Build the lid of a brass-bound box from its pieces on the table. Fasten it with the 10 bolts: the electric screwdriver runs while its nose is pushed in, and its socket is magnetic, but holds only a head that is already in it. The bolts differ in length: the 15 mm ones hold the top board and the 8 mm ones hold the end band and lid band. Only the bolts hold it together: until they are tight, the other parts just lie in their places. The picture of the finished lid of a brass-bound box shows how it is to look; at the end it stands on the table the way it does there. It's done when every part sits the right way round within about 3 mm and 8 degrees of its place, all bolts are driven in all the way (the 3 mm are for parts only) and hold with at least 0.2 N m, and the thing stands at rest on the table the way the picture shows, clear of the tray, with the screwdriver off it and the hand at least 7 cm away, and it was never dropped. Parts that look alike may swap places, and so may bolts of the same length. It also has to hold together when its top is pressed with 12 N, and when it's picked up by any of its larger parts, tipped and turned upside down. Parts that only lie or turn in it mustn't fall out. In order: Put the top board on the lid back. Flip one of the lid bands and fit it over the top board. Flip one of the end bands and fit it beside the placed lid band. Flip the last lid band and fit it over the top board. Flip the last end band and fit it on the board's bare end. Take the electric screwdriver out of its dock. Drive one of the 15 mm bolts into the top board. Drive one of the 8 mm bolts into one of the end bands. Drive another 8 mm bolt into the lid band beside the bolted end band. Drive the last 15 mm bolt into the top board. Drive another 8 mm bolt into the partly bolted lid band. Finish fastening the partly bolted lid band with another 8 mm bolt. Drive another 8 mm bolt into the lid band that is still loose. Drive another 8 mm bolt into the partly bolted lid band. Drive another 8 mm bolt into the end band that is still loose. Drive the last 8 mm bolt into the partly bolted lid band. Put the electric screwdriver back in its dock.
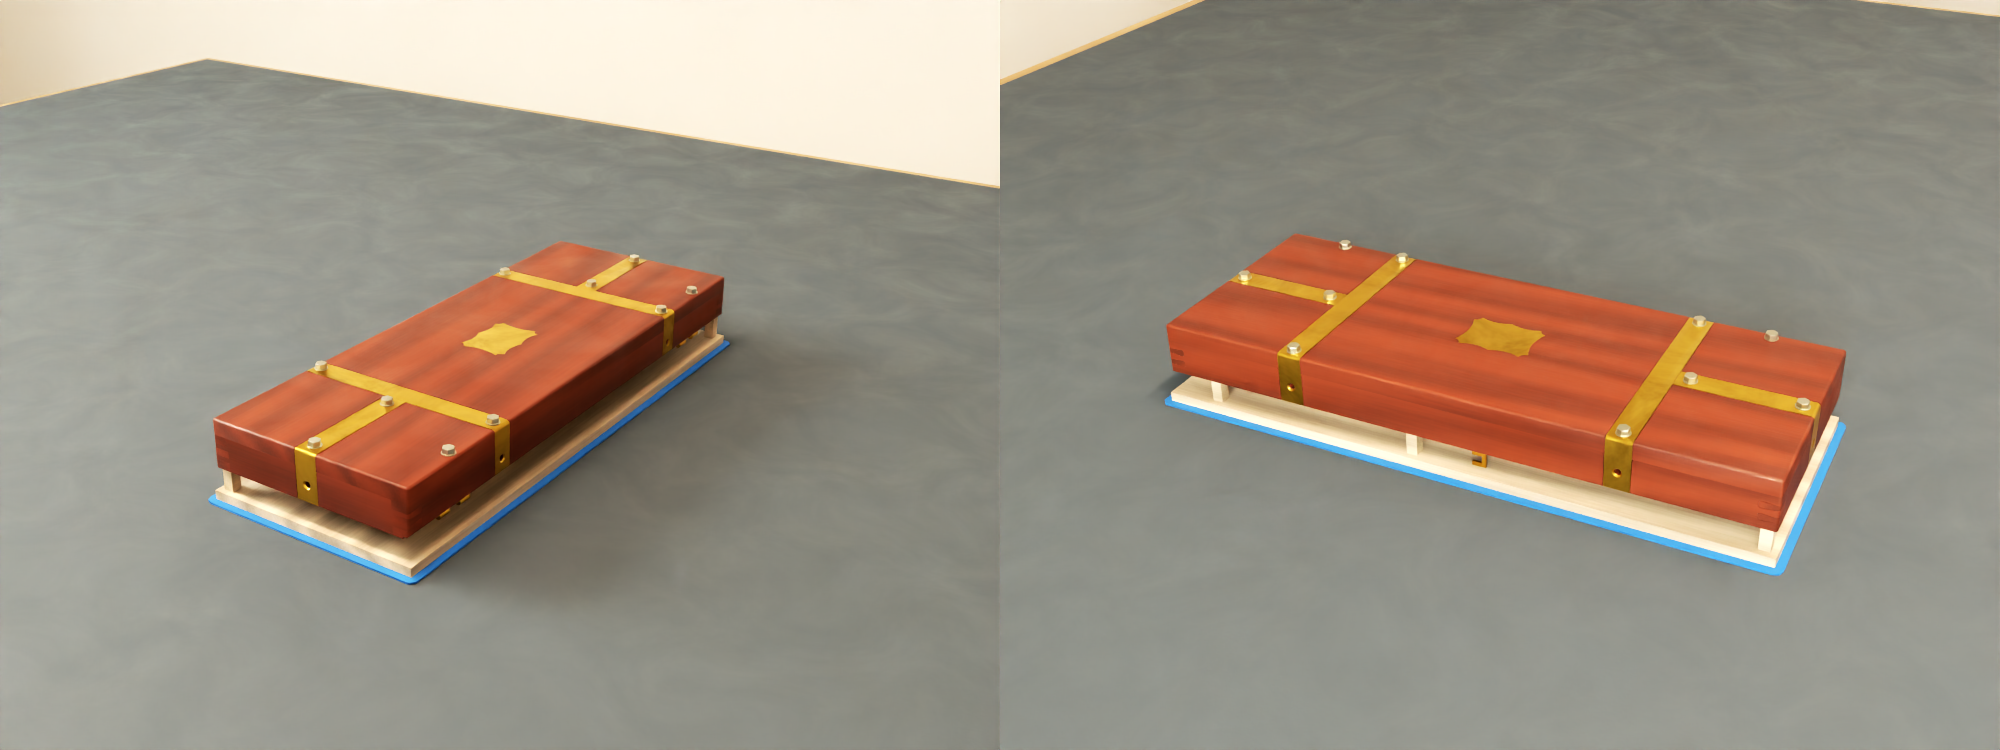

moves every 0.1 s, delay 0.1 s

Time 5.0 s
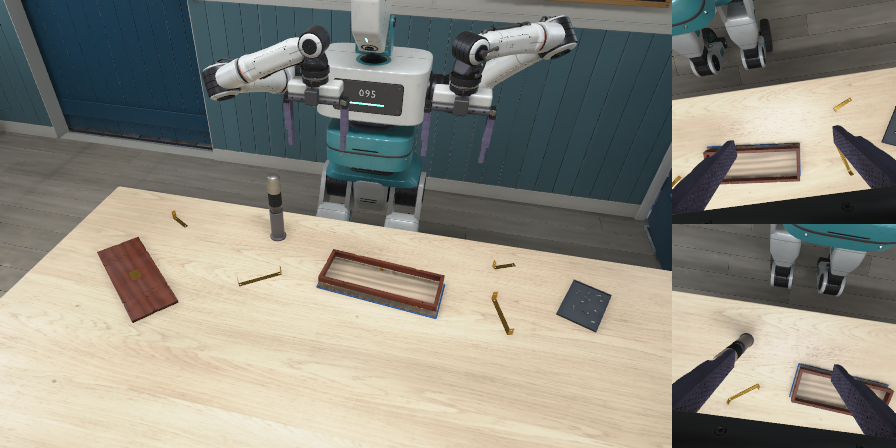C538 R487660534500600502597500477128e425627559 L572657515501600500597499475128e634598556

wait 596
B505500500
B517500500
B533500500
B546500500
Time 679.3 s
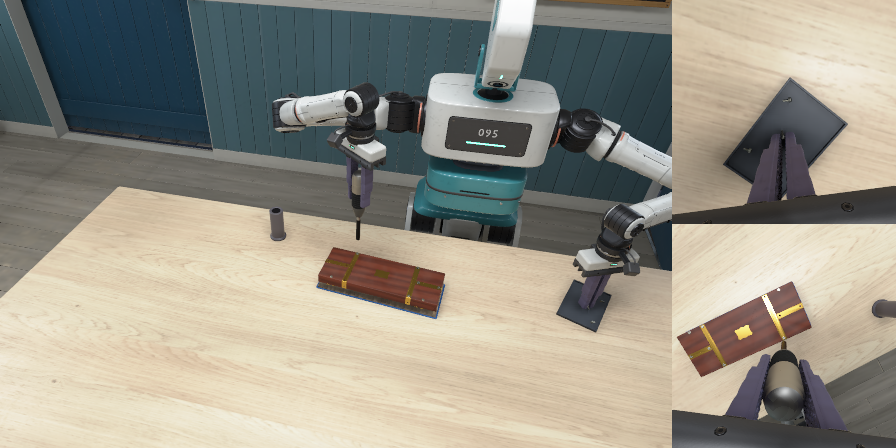C538 R515678497501600499439501579037e469645547 L658732461500600500401500485006e724668497

L500502500500500500514
L500501500500500500503
L499500500500500501504
L499498500
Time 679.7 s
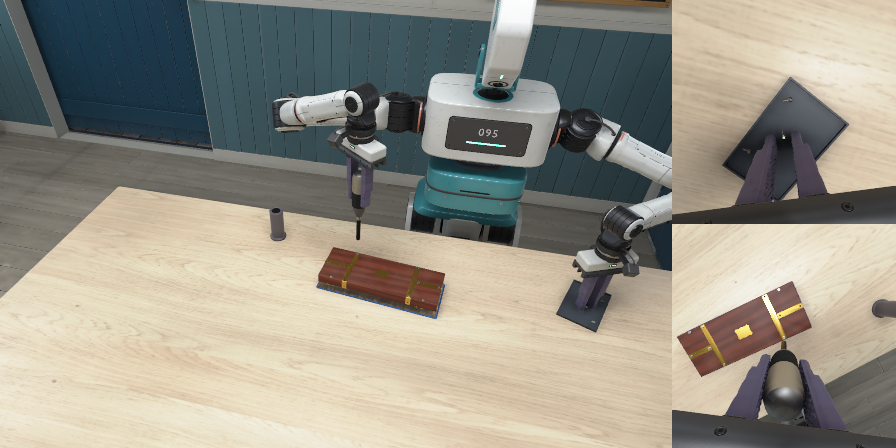C538 R515678497501600499439501579037e469645547 L658733461500600500401500485020e724669498

L500494500500500500500
L500488500500500500506
L500485500500500500505
L501486500
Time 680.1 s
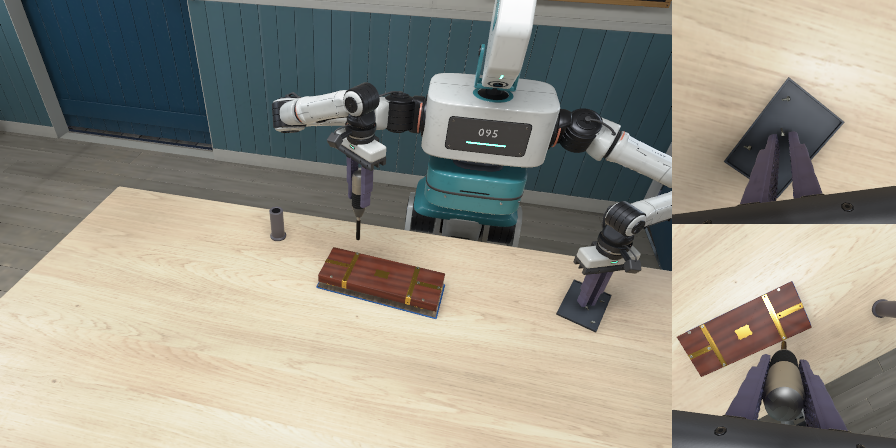C538 R515678497501600499439501579037e469645547 L658729461499600500401499485016e724668497

L500490500
L500495500
hold
hold
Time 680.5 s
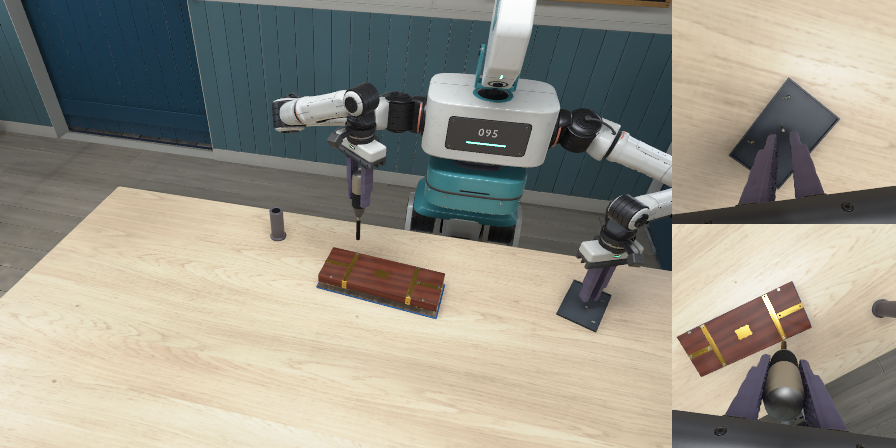C538 R515678497501600499439501579037e469645547 L658726461499600500401499485016e724667497

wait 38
R500496500 L500500500500501500500
R500491500e500492501 L500500500500503500500
R498483501e501483504 L500499500500507500500
R494476503e501477509 L501499499500512500500
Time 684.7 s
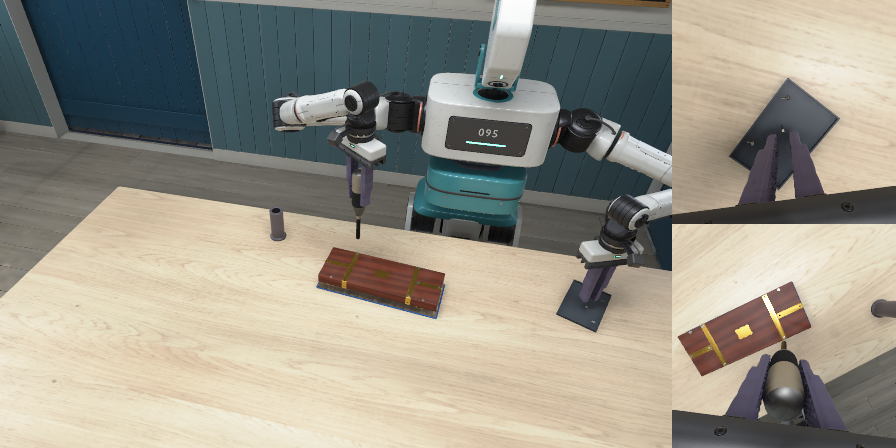C538 R515676497501600499439501579037e469644547 L658726461499600500401499487016e724666497

R490478505e500480513 L501499498500518500500
R486489506 L501499498500523500500
R485505506500500501500e496502516 L500499498500526500500
R487519505 L500499498500527500500
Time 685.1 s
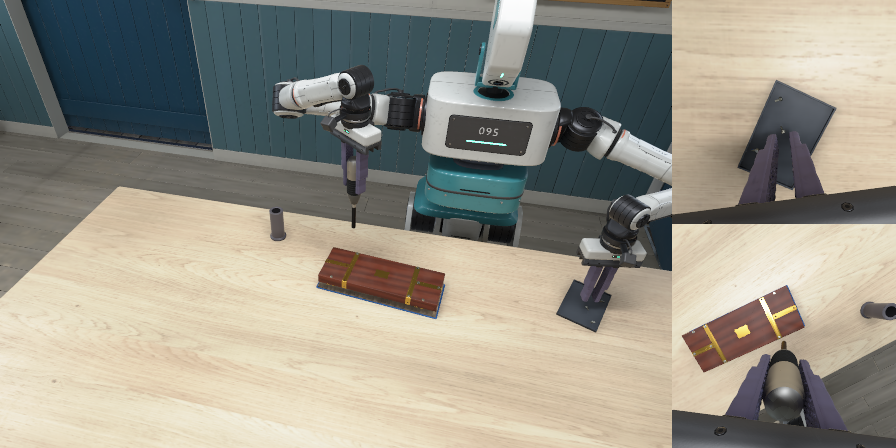C538 R511669499501600499439501579037e469637552 L658725460499600500401499513016e723666497

R491523503 L500499498500527500500
R496519501 L501499498500527500500
R498510500 L501499498500528500500
R500503500 L501499498500528500500
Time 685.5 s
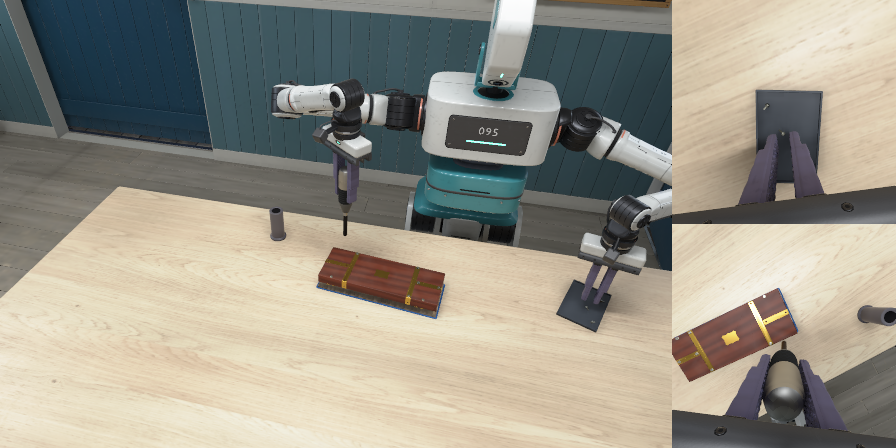C538 R507678500500600499439501579037e467641558 L658725459500600501414499551016e723666496

L501499498500527500500
L501500498500527500500
L501500498500528500503
L501500498500528500500
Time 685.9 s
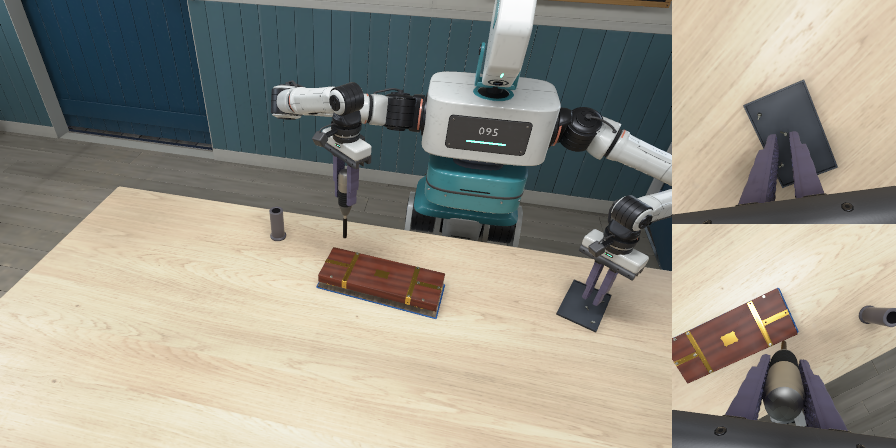C538 R507679500500600499439501579037e467641558 L658725458500600501443499582016e723666496

L501500498500528500500
L500500498500527500500
L500500498500527500495
L501500498500528500500
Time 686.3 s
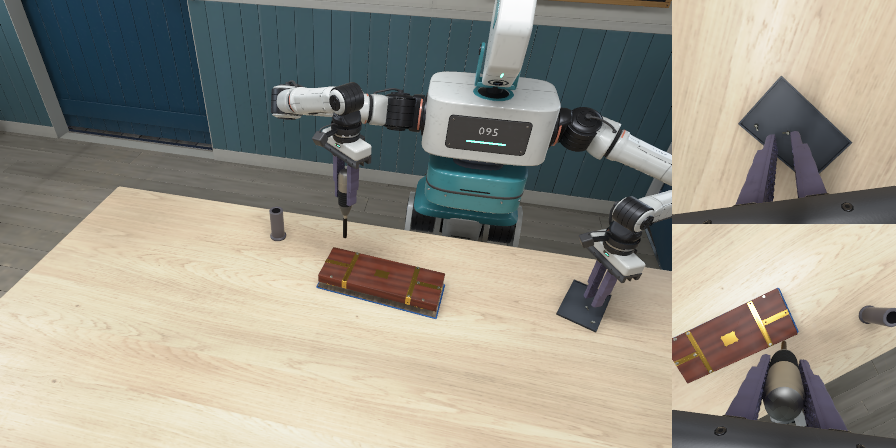C538 R507679500500600499439501579037e467641558 L659725458501600501482499598019e723666496

L501500497500528500500
L501500497500527500506
L501500498500527500500
L501500498500528500500
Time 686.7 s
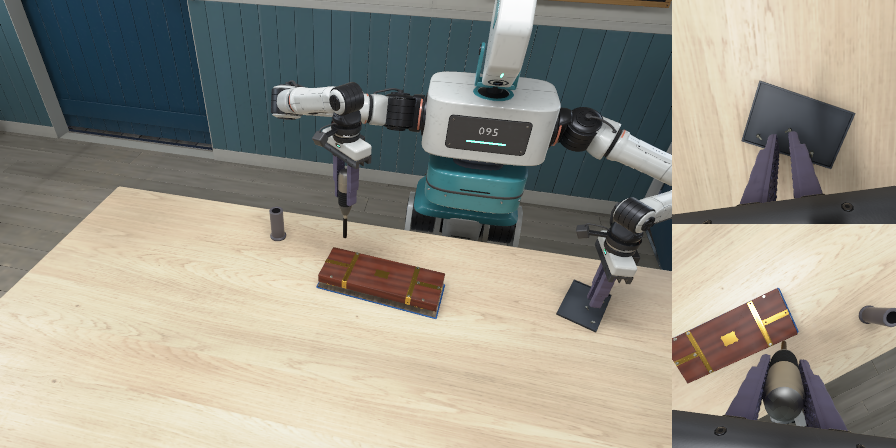C538 R507679500500600499439501579037e467641558 L659725457501600501523499597014e723666496

L501501498500528500500
L500501498500528500500
L500501498500527500503
L500500498500527500503
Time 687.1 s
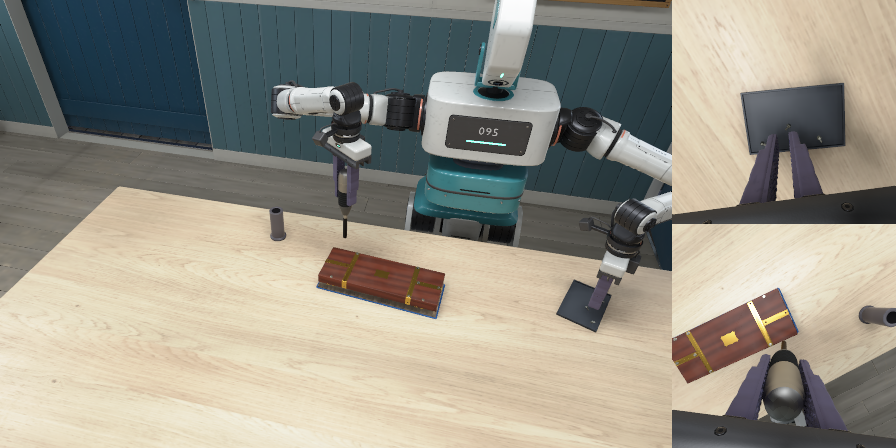C538 R507679500500600499439501579037e467641558 L660725456501600501561498579015e723665495

L500501498500527500497
L500501498500527500500
L501501498500525500500
L501501498500520500500
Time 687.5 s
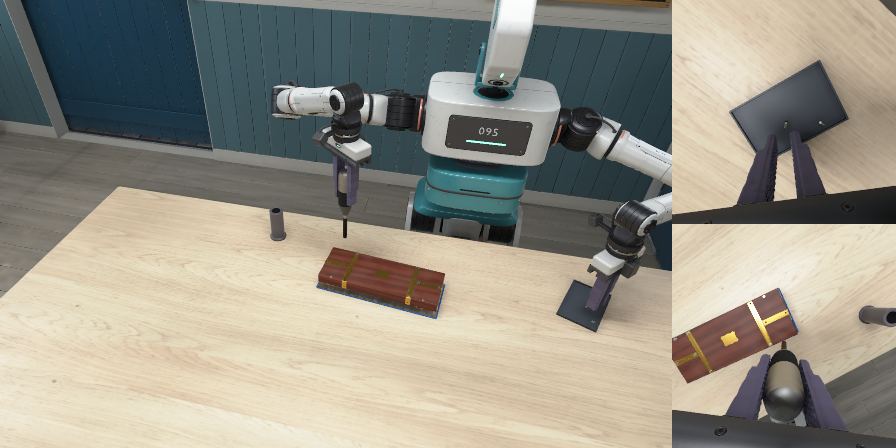C538 R507679500500600499439501579037e467641558 L660725455502600500588498548017e722666495

L501500499500515500500
L500500500500510500500
L500500500500505500500
hold
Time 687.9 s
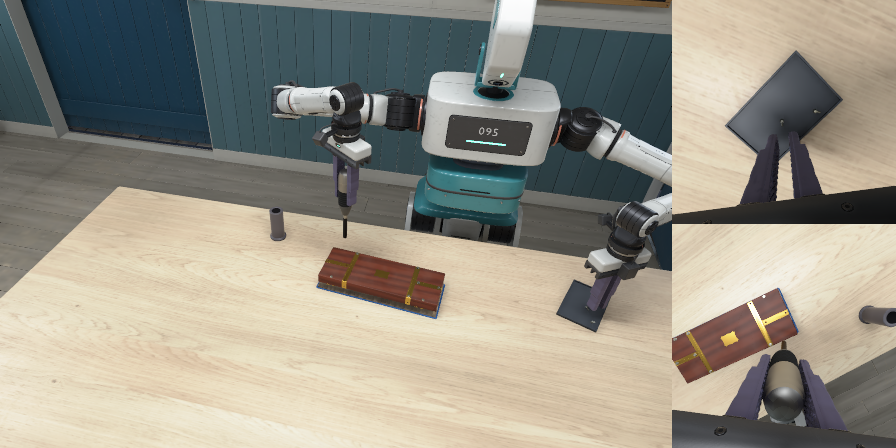C538 R507679500500600499439501579037e467641558 L660726454502600500597498525014e722665495

hold
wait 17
L500500500500500500503
L500502501
L500504502500501500496
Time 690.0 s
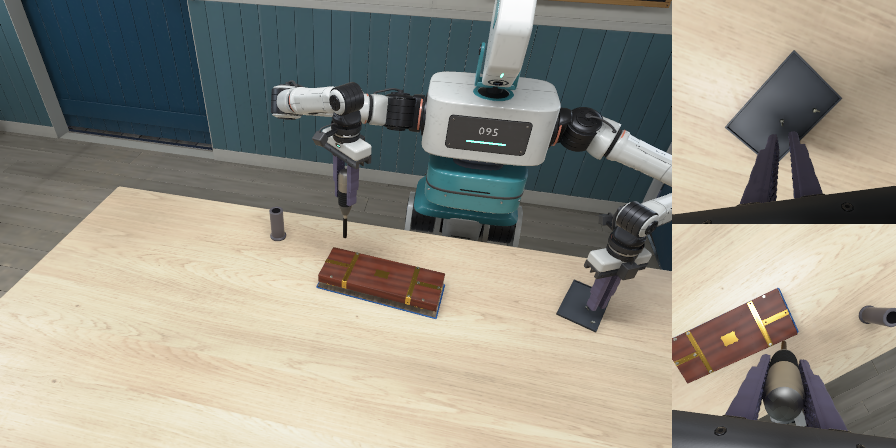C538 R507679500500600499439501579037e467641558 L660726454502600500597498524014e722666495

L499508503
L499512503500501500492
L499513503
L500511502
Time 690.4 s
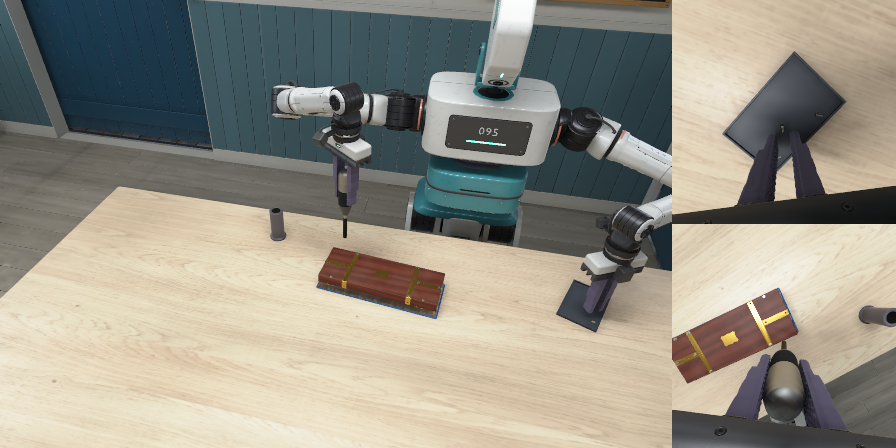C538 R507679500500600499439501579037e467641558 L660730456502600500597498522017e722666496

L500508501
L500506500
L500504500
L500502500500500501491
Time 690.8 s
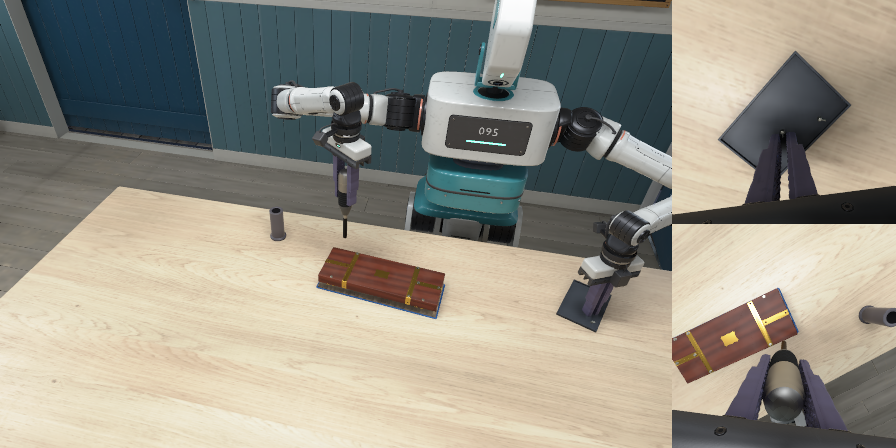C538 R507679500500600499439501579037e467641558 L659733456502600500597498522008e722668496

hold
hold
R500499500
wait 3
Le499506500
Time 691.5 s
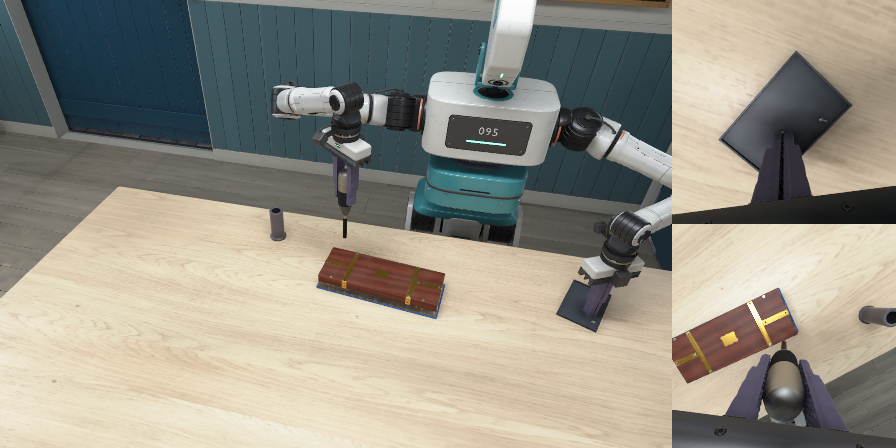C538 R507679500500600499439501579037e467641558 L659733456501600500597499522001e723667496

hold
hold
hold
hold
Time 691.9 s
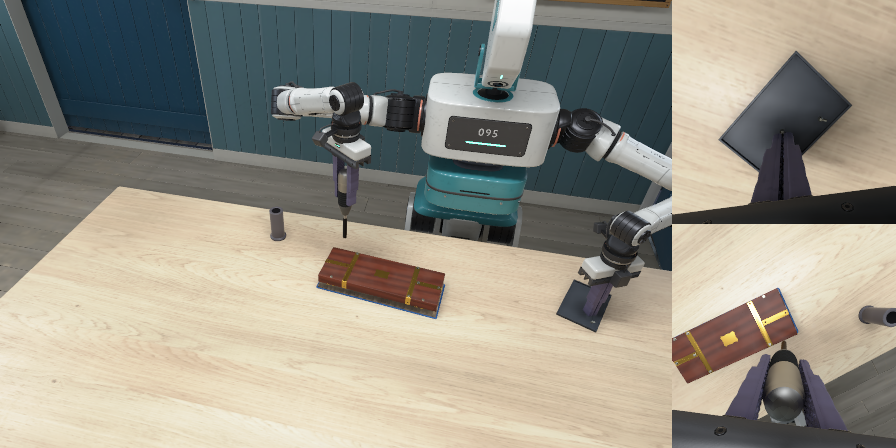C538 R507679500500600499439501579037e467642558 L659733456501600500597499522001e723669496

hold
hold
hold
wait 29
R503498500 L501500500
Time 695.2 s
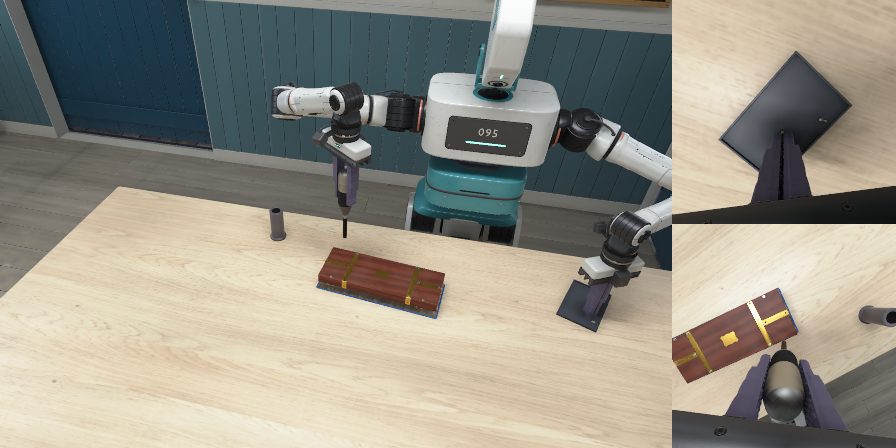C538 R507679500500600499439501579037e467642558 L659733456501600500597499522001e723669496

R507496499 L501498500
R515492499499501500500 L499494501
R525488499e504487485 L496490502502500500500
R535486498500501500500 L491486505504500501500
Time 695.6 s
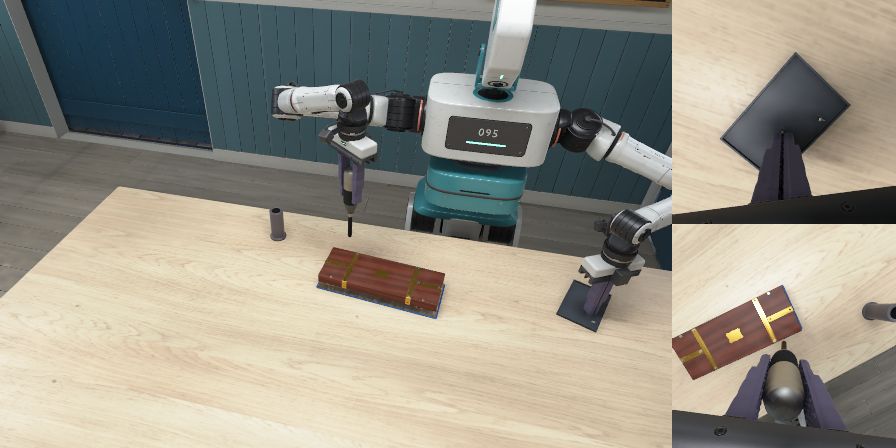C538 R511677500500600498440501580037e468641556 L659731456501600501597499522001e723669496

R544485497 L484483508507499503500
R550487497500501500500e516478465 L476482512510498505500
R553490497 L467481516513498507500
R554495497500501499500 L461483520515497507500
